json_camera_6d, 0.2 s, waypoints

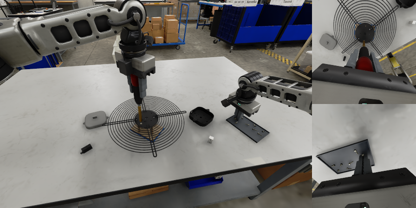R 384 63 636, 20 69 69, -44 -57 69, 2. L -59 -42 438, 0 76 65, 77 41 -49, 35. Base. Head 0 40. Camera 1233, 0 -77 -64
{"right": {"position": [0.384, 0.063, 0.636], "rotation": [-0.878, 0.440, -0.191, -0.437, -0.571, 0.695], "gripper": 0.002}, "left": {"position": [-0.059, -0.042, 0.438], "rotation": [0.634, -0.500, 0.590, 0.773, 0.408, -0.485], "gripper": 0.035}, "base": [0.000, 0.000, 0.000], "head": [0.000, 0.697]}

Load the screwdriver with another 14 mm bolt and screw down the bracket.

{"right": {"position": [0.384, 0.059, 0.631], "rotation": [-0.879, 0.434, -0.196, -0.437, -0.574, 0.692], "gripper": 0.000}, "left": {"position": [-0.059, -0.042, 0.438], "rotation": [0.634, -0.500, 0.590, 0.773, 0.408, -0.485], "gripper": 0.025}, "base": [0.000, 0.000, -0.001], "head": [-0.002, 0.697]}
